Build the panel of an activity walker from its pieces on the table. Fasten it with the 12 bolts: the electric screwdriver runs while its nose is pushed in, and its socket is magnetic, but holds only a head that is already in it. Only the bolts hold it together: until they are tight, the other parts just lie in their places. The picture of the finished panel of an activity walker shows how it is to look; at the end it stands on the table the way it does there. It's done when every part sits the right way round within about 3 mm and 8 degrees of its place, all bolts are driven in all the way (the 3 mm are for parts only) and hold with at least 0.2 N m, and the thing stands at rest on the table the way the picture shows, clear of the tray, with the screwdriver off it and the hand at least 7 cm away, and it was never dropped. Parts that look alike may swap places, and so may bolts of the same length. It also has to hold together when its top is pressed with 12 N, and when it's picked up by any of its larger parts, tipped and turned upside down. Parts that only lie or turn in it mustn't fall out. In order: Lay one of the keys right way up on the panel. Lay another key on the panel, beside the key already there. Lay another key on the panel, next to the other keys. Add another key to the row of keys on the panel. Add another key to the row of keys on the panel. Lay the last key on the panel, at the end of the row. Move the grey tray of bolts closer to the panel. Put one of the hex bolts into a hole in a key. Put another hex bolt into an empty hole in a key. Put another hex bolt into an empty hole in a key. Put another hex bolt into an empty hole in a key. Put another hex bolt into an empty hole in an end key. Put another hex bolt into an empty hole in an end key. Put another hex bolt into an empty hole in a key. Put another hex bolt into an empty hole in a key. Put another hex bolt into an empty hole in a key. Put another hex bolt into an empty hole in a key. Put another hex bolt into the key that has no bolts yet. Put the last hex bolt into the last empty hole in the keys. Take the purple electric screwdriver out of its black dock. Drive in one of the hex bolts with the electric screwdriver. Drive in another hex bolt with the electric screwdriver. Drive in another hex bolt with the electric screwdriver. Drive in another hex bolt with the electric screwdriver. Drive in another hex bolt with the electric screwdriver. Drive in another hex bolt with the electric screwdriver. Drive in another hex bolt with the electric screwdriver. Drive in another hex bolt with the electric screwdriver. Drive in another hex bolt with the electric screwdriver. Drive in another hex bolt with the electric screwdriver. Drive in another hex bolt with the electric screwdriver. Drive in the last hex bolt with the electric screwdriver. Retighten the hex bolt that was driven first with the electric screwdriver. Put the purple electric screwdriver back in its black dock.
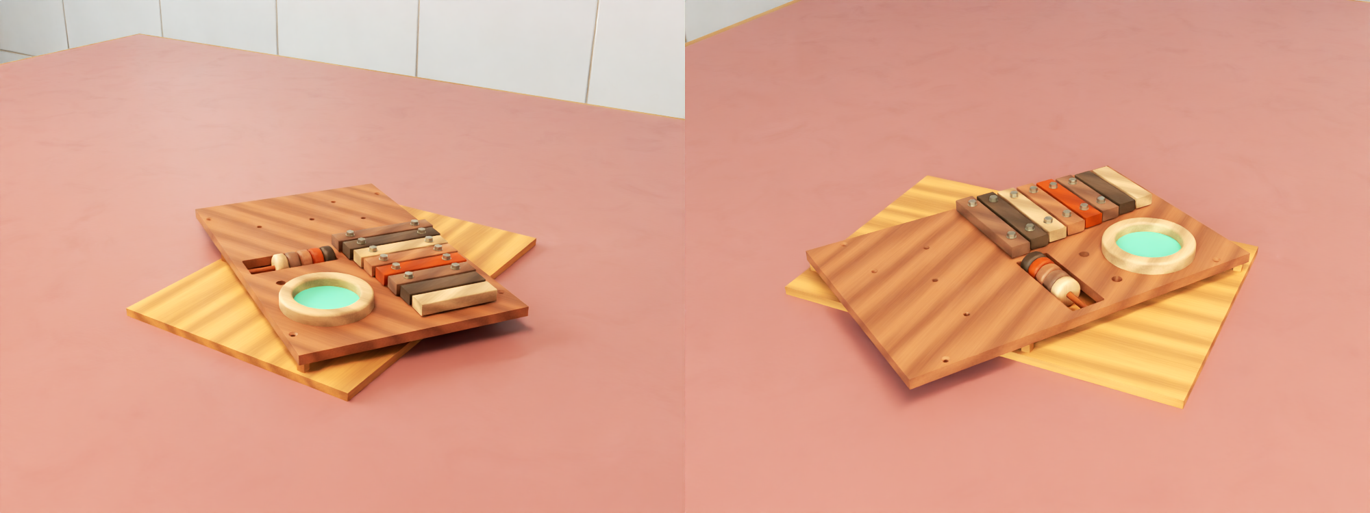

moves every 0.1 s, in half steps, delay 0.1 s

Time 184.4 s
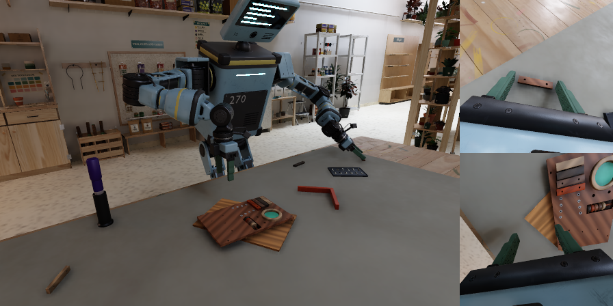C518 R493588459500600501549500413070e420512477 L669612566573564478471500404079e635542647

L500506500
hold
L500500500
L500500500500500500479
hold
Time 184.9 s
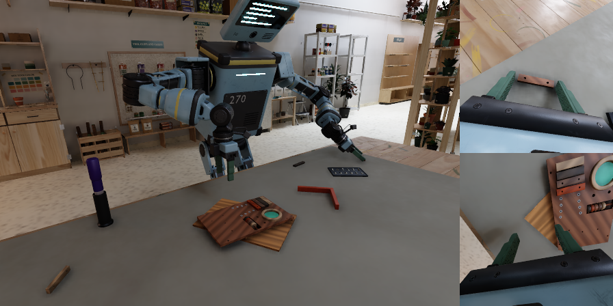C518 R493588459500600501549500413070e420512477 L669613566574564478471500404079e635542647

hold
hold
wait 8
L500498500
L500494500500500503500
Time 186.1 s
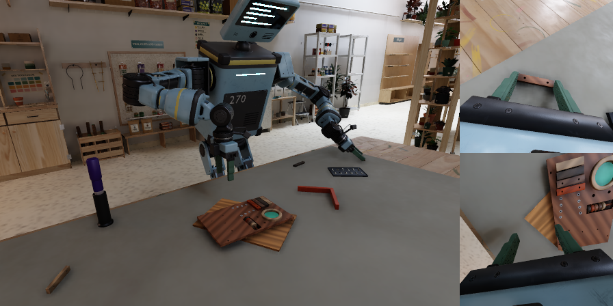C518 R493588459500600501549500413070e420512477 L669613566574564478471500404069e635542647

L500492500503494508500
L500492500506488513500
L500492500505482522500
L502490499506478531500
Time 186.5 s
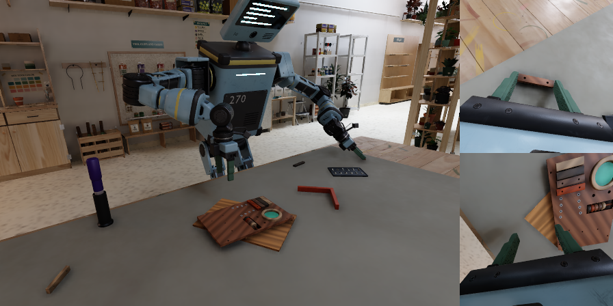C518 R493588459500600501549500413070e420512477 L669612566568572485479500402069e636541645

L502492499506472536500
L500494500505470539500
L500494503504470540500
L501494502499468541500
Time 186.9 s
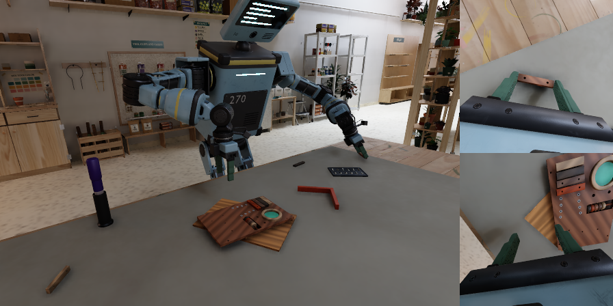C518 R493588459500600501549500413070e420512477 L669610566550587499497501400069e637541641

L500494500497468541500
L500494500495470539500
L500496500493470539500
L500498500490468539500
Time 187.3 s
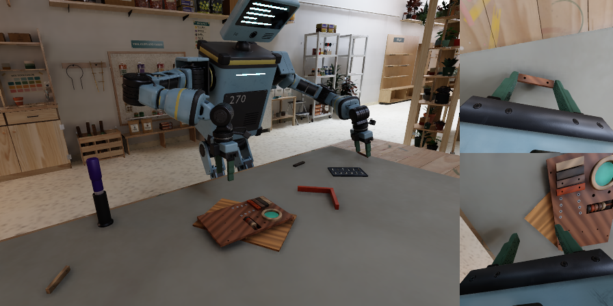C518 R493588459500600501549500413070e420512477 L669609567520598505521500402069e638541637

L501500502488468540500
L501504502486470537500
L501506502483470536500e498500501
L501506502482470535500
